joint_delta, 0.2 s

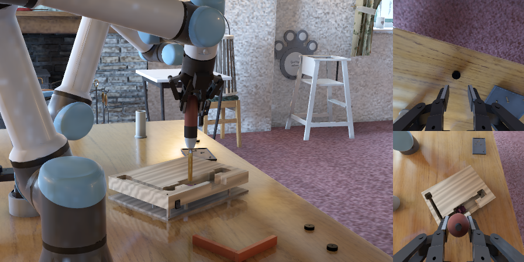R joints 12 -17 121 113 63 -72, 388 -103 274, 3 47 -88, 100 -7 0, 33. L joints -28 22 103 124 89 -12, 633 569 87, -2 -3 -100, 27 -96 2, 35. Camera -56 -1439 525, 32 92 -22, 95 -32 2

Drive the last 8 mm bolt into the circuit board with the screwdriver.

R500499499498499499490 L498510514534504493500
